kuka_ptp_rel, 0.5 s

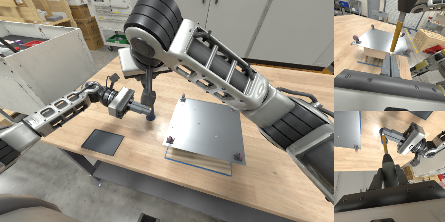R joints 73 -10 -63 97 36 -99 53, 429 170 301, 57 36 -74, -53 85 1, 34. L joints 22 51 -27 90 -50 72 -85, 429 181 154, 3 -97 -24, -100 -3 -1, 2. Torso joints 393. Base. Head 16 46. Camera 118 22 507, 67 19 -72, 27 -96 0

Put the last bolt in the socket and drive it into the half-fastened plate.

R: PTP_REL {A1 -0.97, A2 0.43, A3 -0.85, A4 0.37, A5 -0.72, A6 0.70, A7 0.22}
R: GRIP(0.0)
L: GRIP(0.0)
